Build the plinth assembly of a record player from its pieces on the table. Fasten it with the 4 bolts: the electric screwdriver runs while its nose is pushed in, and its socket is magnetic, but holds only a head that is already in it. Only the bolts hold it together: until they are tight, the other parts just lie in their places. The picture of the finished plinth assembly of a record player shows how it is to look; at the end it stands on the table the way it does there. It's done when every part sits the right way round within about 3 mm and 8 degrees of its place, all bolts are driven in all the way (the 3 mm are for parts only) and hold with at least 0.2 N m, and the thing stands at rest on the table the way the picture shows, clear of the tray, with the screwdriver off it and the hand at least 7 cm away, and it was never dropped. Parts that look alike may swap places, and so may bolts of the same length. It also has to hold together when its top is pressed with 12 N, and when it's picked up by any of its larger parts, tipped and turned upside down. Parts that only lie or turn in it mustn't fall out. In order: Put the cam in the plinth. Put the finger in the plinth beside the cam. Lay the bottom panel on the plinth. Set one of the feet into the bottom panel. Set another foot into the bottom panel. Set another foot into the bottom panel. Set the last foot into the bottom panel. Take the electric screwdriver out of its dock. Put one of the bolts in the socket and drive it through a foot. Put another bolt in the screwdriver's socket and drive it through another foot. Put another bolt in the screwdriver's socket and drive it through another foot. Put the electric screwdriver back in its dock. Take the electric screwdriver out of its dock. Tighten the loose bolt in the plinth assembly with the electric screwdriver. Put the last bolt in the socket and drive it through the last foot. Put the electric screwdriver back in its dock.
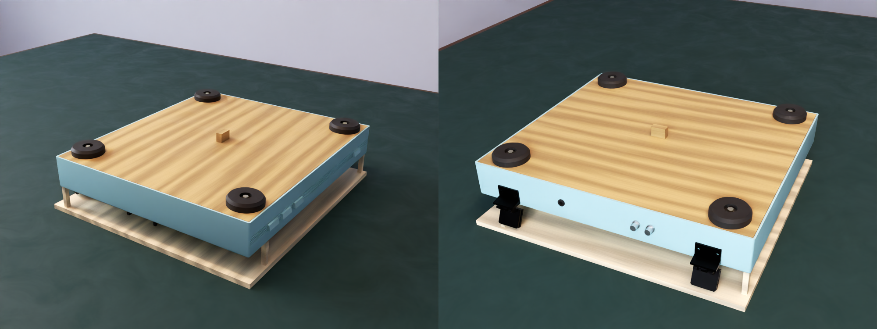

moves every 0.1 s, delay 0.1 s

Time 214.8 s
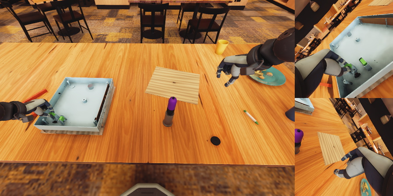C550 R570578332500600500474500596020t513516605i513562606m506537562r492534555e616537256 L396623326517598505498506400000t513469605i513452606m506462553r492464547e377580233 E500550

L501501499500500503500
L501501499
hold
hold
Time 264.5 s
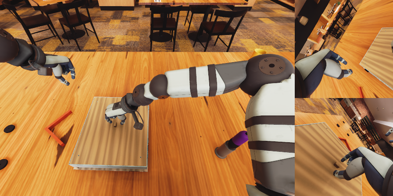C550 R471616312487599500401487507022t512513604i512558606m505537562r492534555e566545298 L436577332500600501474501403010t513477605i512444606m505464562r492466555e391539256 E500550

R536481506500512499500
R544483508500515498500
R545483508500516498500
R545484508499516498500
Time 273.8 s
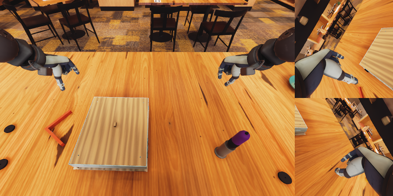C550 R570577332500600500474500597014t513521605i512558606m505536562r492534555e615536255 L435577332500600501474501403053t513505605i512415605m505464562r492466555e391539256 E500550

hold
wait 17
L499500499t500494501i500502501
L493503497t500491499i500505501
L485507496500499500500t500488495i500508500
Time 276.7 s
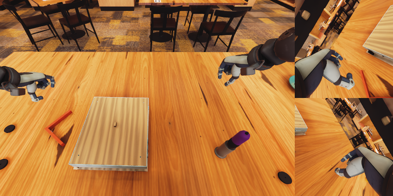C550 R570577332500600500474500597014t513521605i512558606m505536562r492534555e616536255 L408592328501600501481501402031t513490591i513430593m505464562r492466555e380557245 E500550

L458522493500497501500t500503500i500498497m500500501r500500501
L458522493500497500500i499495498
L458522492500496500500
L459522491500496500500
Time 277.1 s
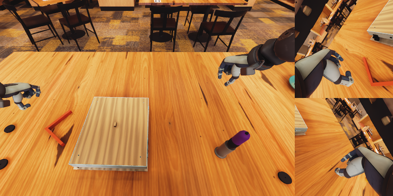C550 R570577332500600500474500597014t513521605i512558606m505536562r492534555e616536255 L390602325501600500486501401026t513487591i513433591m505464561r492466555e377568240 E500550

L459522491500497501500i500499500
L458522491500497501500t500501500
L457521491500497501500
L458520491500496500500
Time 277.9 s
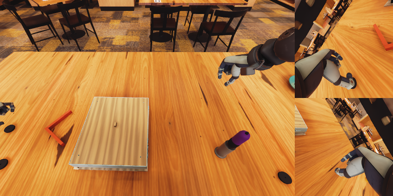C550 R570577332500600500474500597014t513521605i512558606m505536562r492534555e616536255 L354621318501600500496500400031t513491591i513431591m505463562r492466555e377577236 E500550

L471522494500497501500
L480521496
L491519498501499500500
L499515499
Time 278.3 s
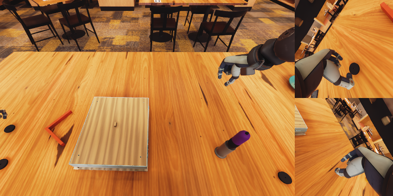C550 R570577332500600500474500597014t513521605i512558606m505536562r492534555e616536255 L341631316500600500500500400031t513491591i513431591m505463562r492466555e377574239 E500550

L502508499
hold
hold
hold
hold
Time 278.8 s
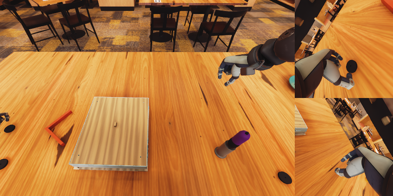C550 R570577332500600500474500597014t513521605i512558606m505536562r492534555e616536255 L340635316500600501500501400031t513491591i513431591m505463562r492466555e377575238 E500550

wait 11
L501500499
L502505500
L502510501
L502512501
L503512501
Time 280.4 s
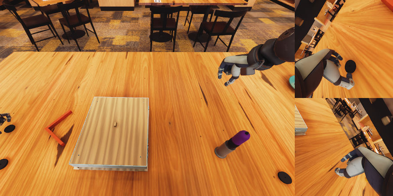C550 R570577332500600500474500597014t513521605i512558606m505536562r492534555e616536255 L341638316500600500500500400031t513491591i513431591m505463562r492466555e377576238 E500550

L503511501499500501500
L502509500
L502504499500500500500
hold
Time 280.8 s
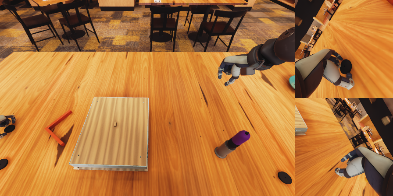C550 R570577332500600500474500597014t513521605i512558606m505536562r492534555e616536255 L341643317500600499500499400031t513491591i513431591m505463562r492466555e377576239 E500550

hold
Lt500499500i500501500
Lt500496500i500504500
Lt501495500i501505500
hold
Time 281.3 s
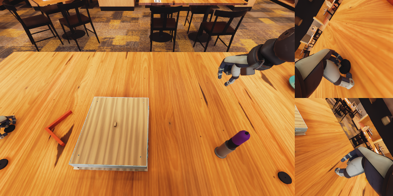C550 R570577332500600500474500597014t513521605i512558606m505536562r492534555e616536255 L341643317500600500500500400028t513489591i513432591m505463562r492466555e377576239 E500550

Lt501496499i501505500
Lt500497500i500505501
Lt500501500i499500500
Lt500499500i500502499m500500499r500500499
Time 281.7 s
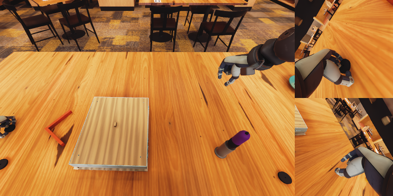C550 R570577332500600500474500597014t513521605i512558606m505536562r492534555e616536255 L341643317500600500500500400023t513486591i513436592m505463562r492466555e377576239 E500550

Lt500497499i501504498m500500497r500500497
Lt500496499
Lt500495499i501505499m500500497
Lm500500497r500500498
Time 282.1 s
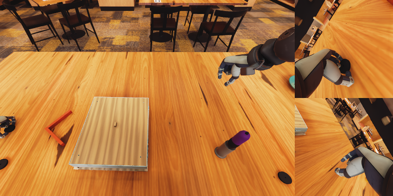C550 R570577332500600500474500597014t513521605i512558606m505536562r492534555e616536255 L341643317500600500500500400023t513485590i514437591m505463559r492466553e377576239 E500550

Lr500500498
Lm500500497r500500498
Lr500500498
Lm500500498r500500498
Lm500500498r500499498
Lm500500498r500499498
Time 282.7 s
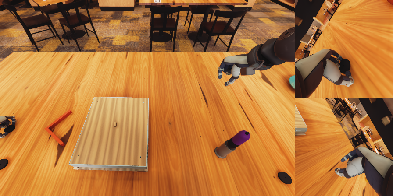C550 R570577332500600500474500597014t513521605i512558606m505536562r492534555e616536255 L341643317500600500500500400022t513485590i514437591m505463555r492466549e377576239 E500550

Lm500499498
Lt501496499r500499499
Lr500499499
hold
Lr500499499
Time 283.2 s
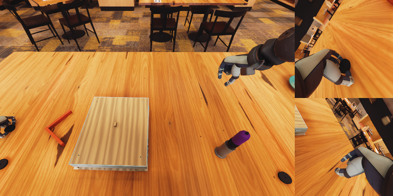C550 R570577332500600500474500597014t513521605i512558606m505536562r492534555e616536255 L341643317500600500500500400023t514485590i514437591m505462553r492464547e377576239 E500550

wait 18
Rt500499500i500502500
Rt500492501i500510501
Rt500481501i500521500
Rt500473499i500524499
Rt500476498i500521497
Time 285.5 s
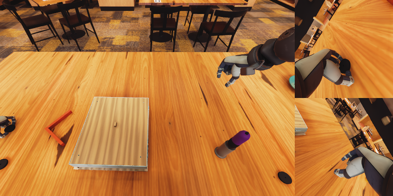C550 R570577332500600500474500597026t512514606i512568607m505537562r492534555e616536255 L341643317500600500500500400023t514485590i514437591m505462553r492464547e377576239 E500550

hold
hold
hold
hold
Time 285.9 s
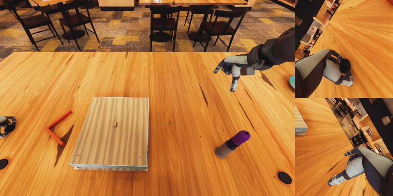C550 R570577332500600500474500597060t512490603i512588604m505537562r492534555e616536255 L341643317500600500500500400023t514485590i514437591m505462553r492464547e377576239 E500550

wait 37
Lt499496499
hold
hold
Lt500496499
Ri500495501 Li500505499
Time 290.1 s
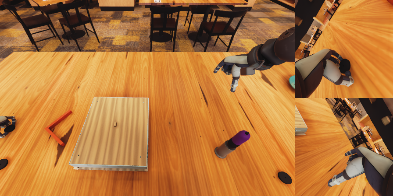C550 R570577332500600500474500597060t512490603i512588604m505537562r492534555e616536255 L341643317500600500500500400023t513485590i514437591m505462553r492464547e377576239 E500550

R499500500500499501500t500504501i500491499 L501493500
R496499500500499502500t500507501i500488494 L502484500
R493498501500499504500t500509498i500488490 L507473501499499498500
R490497501501498505500t500510493i500491489 L514466502497498494500
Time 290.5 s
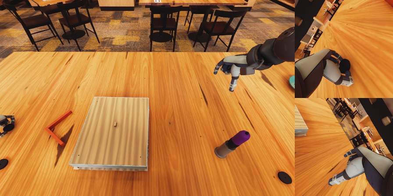C550 R569577332499600500473500596052t513493604i512579603m505537562r492534555e616536255 L342641317500600500500500400023t513485590i514437591m505462553r492464547e377576239 E500550

R487497502501497506500t500511488i500497494 L525467505495497489500
R484497503500496507500t500510491i500500499 L535474506494496485500
R480495504500496508500t500510500i501491497m500500499r500500499 L540480507493495483500
R478494504501496509500t501516501i503483493m500500497r500500497 L539482506492495483500
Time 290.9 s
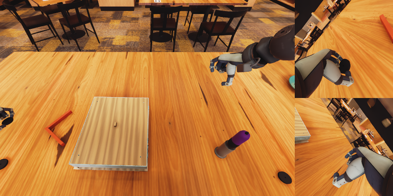C550 R563576333491600500470497595034t513507595i512571593m505537562r492534555e615537257 L351628319515599494504493400023t513485590i514437591m505462553r492464547e377571242 E500550

R477495504501495510500t501519499i503480491 L539483506492495483500
R477496504501495510500t499496495i499507501m500500501r500500501e500507510 L540483508493495483500
R478497504501496510500m500500502 L541485509493495482500
R478497504501496510500t499487496 L541486509492495482500
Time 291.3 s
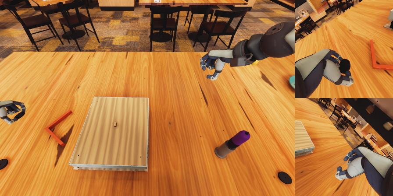C550 R553574336478597500464492593011t513522595i515555587m505537560r492534553e615538260 L369621322539591485508481402023t513485590i514437591m505462553r492464547e379565246 E500550

R478496504501495509500 L541485508492495483500
R478496504501495509500 L541483508493495483500
R477495503501496510500 L541483507493495483500
R478496503501496510500 L541484506493495483500
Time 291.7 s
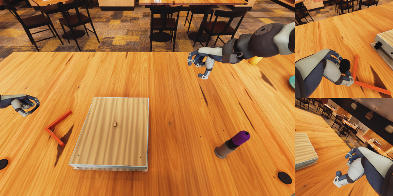C550 R542573338465594499459486590031t512510591i513569592m505537562r492534555e614540263 L387615326562576480508468406023t513485590i514437591m505462553r492464547e380562250 E500550

R478496504501495510500 L541484506493494482500t501496499
R478496504501495510500 L540484506493494482500
R478496504501495509500 L540485506493495483500
R478497504501496509500 L541486506493495483500
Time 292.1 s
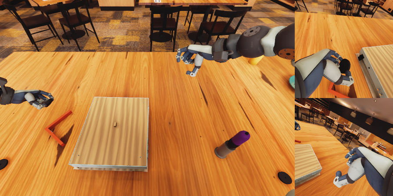C550 R532571340452588497456479587031t512510591i513569592m505537562r492534555e613542267 L404608329580555478506456410023t514485590i514437591m505462553r492464547e380563251 E500550

R478497504501496510500 L541485506492495482500
R478496504501496510500 L540485507492495482500
R477496504501495510500 L540485507493494483500
R476496503501495510500 L541486506493494483500
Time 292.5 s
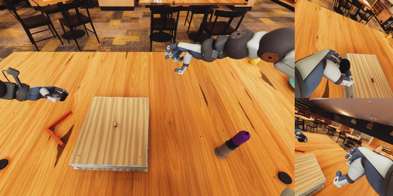C550 R522569342441581495454472584031t512510591i513569592m505537562r492534555e611544272 L422601332593531479499445416023t514485590i514437591m505462553r492464547e380566251 E500550

R477495503501496510500 L541486505493494482500
R477495504501496509500 L541485506493494482500
R478496504501495509500e490511517 L540485507492494483500t500496500
R478495504501495510500 L541485507492495483500
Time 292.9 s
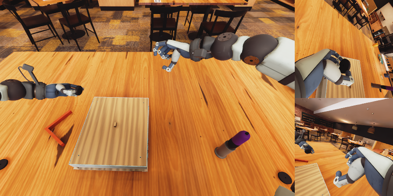C550 R511567343431572491453465581031t512510591i513569592m505537562r492534555e607547278 L439594335599505485491438422022t514485590i514437591m505462553r492464547e379569250 E500550

R479497504500496509500 L542485507493495482500
R480499502500497507500 L543484507493494482500t500496499e504508514
R482502500501498505500 L542484507492494483500
R485504499501499504500 L542484506492494483500
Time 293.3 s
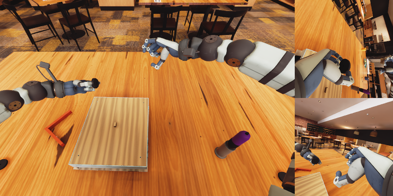C550 R502566345424563487452459578031t512510591i513569592m505537562r492534555e603551284 L457587339597478493480433428023t514485591i514437591m505462553r492464547e380571255 E500550

R487506498 L543484505493495483500
R488508497 L543486505493495483500
R488509496 L541486505493495483500
R489509496 L538488504493495484500e514511526
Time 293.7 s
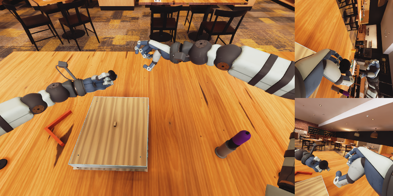C550 R495568345422561486453457577031t512510591i513569592m505537562r492534555e600552287 L474579342589455504468432434023t514485590i514437591m505462553r492464547e384572264 E500550

R492507497 L530491502495496488500
R494504498 L521493501497497492500
R496501498 L511495500498498496500
hold
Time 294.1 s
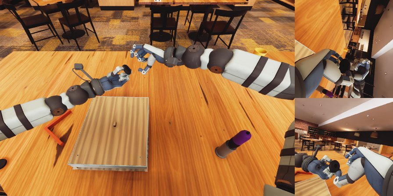C550 R491571344422561486453457577031t512510591i513569592m505537562r492534555e598553289 L487574344579440512459434437022t514485590i514437591m505462553r492464547e389575272 E500550

L501500499
hold
hold
L500499499
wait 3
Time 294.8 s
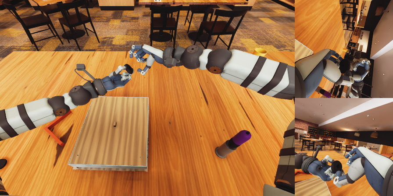C550 R491571344422561486453457577031t512510591i513569592m505537562r492534555e598553289 L488574344578439514459434438022t514485590i514437591m505462553r492464547e390575273 E500550

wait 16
R498502499501499500500
R495505499502498500500
R492508499503498501500
R491510499504498501500
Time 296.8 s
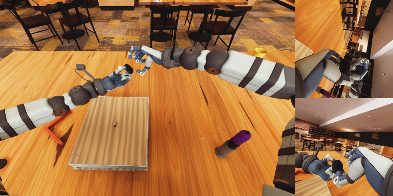C550 R489572344422561486452455575031t512510591i513569592m505537562r492534555e597553290 L488574344578439514459434437022t514485590i514437591m505462553r492464547e390575273 E500550

R491510499504498501500
R492507499503498501500
R495505498502499500500
hold
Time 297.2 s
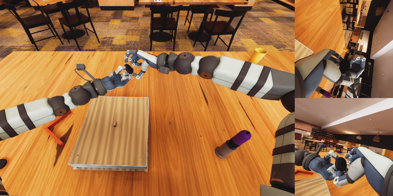C550 R486576344422561487450451571031t512510591i513569592m505537562r492534555e595556292 L488574344578439514459434438022t514485590i514437591m505462553r492464547e390575273 E500550

hold
Rt501501500
Rt501504500i500496500
Rt501507500i501493500
Rt501510500i501490500
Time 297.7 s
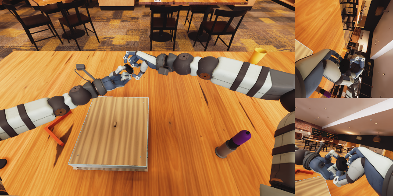C550 R485576344422561487450451571030t513511591i513569592m505537562r492534555e594556292 L488574344578439514459434437022t514485590i514437591m505462553r492464547e390575273 E500550

Rt501504500i501495500
R501499499t500498499i500499499
Rt500500499i501497498m500500499r500500499
Rt500503499i501495498m500500497r500500497
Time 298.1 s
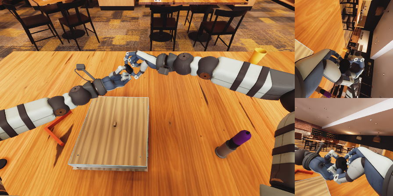C550 R485576344422561487450451571023t514515591i513564592m505537562r492534555e594556292 L488574344578439514459434438022t513485590i514437591m505462553r492464547e390575273 E500550

hold
Rt500504499i500495499m500500497
Rt500504499m500500497r500500498
Rr500500498
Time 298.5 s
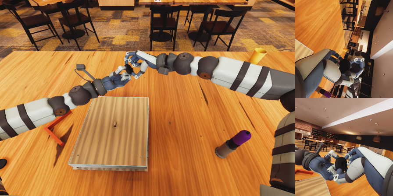C550 R486576344422561487450451571022t513515591i514562591m505537559r492534552e594556292 L488574344578439514459434438022t513485590i514437591m505462553r492464547e390575273 E500550

Ri501495499m500500497r500500498
Rr500500498
Rm500500498r500500498
Rm500500498r500501498
Rr500501498
Rm500501498
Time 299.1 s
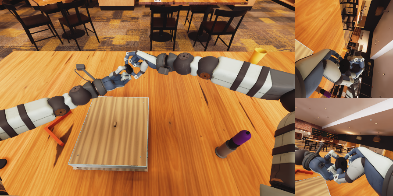C550 R486576344422561487450451571021t513516591i514562591m505537554r492534549e594556292 L488574344578439514459434437022t513485590i514437591m505462553r492464547e390575273 E500550

Rr500501499
hold
hold
Rr500501499
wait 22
Lt500498500i500502500
Lt500501500i500499500
Rt501504499
Lt500501500i500499500
Lt500501500i500499500
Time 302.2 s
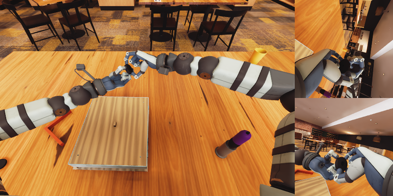C550 R486576344422561487450451571022t514516591i514562591m505538553r492536546e594556292 L488574344578439514459434437024t513486590i513435591m505462553r492464547e390575273 E500550

Lt500502500i500498500
Rt500504499 Lt499505500i499496500m500500501r500501501
Lt499505500m500501505r500501504
Lt500503500m500500505r500501505
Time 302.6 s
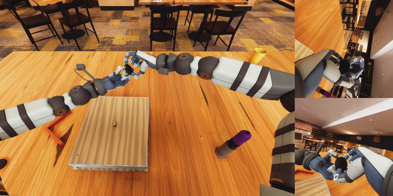C550 R485576344422561487450451571022t514516591i514562591m505538553r492536546e594556292 L488574344578439514459434437029t512489591i513433591m505462553r492464547e390575273 E500550

Lm500500505r500500505
L496503498i500499500m500500505r500501504
L490508497r500501504
R504498500500500499500 L482512496502501502500
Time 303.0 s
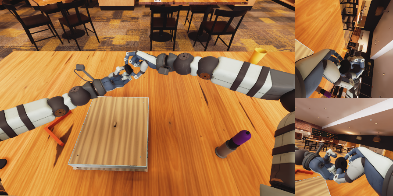C550 R485576344422561487450451571022t514516591i514562591m505538553r492536546e594556292 L486575344578439514459433437031t513491591i513431591m505463560r492465553e389576273 E500550

R508497500500501498500 L475514495503502504500m500500501
R510503499500503493500 L476511495506503509500m500500501
R508513497500505488500 L481504496508505513500
R507520496499506485500 L485498497509506515500
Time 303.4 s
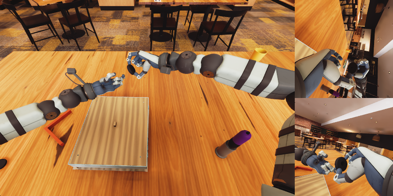C550 R489578344426566489449454573022t514516591i514562591m505538553r492536546e595554291 L477581342584446508463434435031t513491591i513431591m505463562r492466555e386576267 E500550

R507523496499507483500 L487497497509506515500
R507523497499508482500 L488497498509506516500
R506523497500508482500 L489496497509506516500
R506524497500507482500 L488495497510506516500
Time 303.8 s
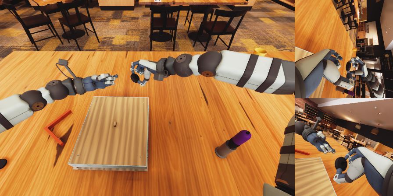C550 R492588343443582495447468579022t514516591i514562591m505538553r492536546e593547289 L472580341594466494472435429031t513491591i513431591m505463562r492466555e384571263 E500550

R506524496499507482500 L488496497510506516500
R506524496499507482500e478488504 L489496497509506516500
R506524497499508482500 L490496497509506515500
R505524497499508483500 L490496497509506515500
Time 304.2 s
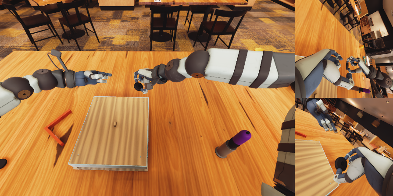C550 R495599343466594499449483585022t514516591i514562591m505538553r492536546e586540290 L467579340598490482480440422031t513491591i513431591m505463562r492466555e384566262 E500550

R505523497500507483500 L490496497509506516500
R506523498500507483500 L491495497510506516500
R506523498499507484500 L491495497510506516500
R504523499499505488500 L491495497509505516500
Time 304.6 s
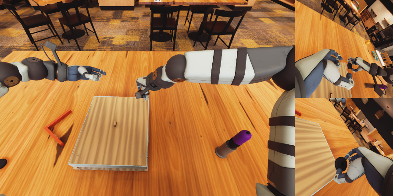C550 R498609342490600500456496590022t514516591i514562591m505538553r492536546e573535292 L462579339595515474486448416031t513491591i513431591m505463562r492466555e385560262 E500550

R502523499500503493500 L491495497509506516500
R502521499 L491495497509506516500
R501518499500500499500 L492495497509506516500
R500511498 L492496496509506515500
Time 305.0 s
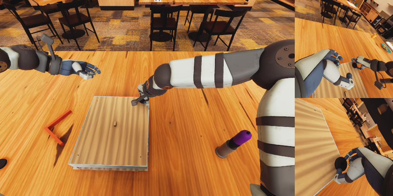C550 R499619342500600500460500592022t514516591i514562591m505538553r492536546e565537294 L457578338587540470490456411031t513491591i513431591m505463562r492466555e388552262 E500550

Rt500505499i500495499 L491496496510506515500
R501500499i500497500 L490497496510506516500e506486501
R501499499t500503500i500497500 L502500499499499498500
Rt500503500i500497500
